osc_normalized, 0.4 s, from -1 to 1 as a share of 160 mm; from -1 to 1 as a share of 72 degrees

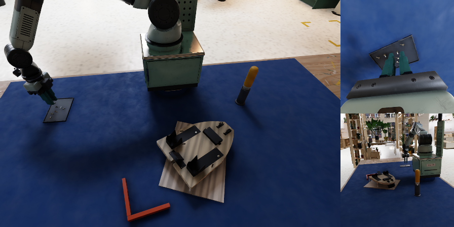R 82 -556 50, 2 5 -100, -96 29 0, 16. Camera 740 -129 633, -65 12 -75, 16 99 2

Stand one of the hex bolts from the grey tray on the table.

[-0.001, -0.001, -0.028, 0.000, 0.000, 0.000, 0.66]
